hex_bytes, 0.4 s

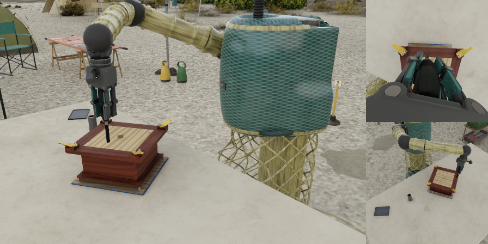R -255 370 1025, 0 100 -1, -87 0 50, 29. Base. Camera 661, 0 37 93, 100 1 0

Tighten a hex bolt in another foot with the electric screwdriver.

76A481827800800800FFE800800800
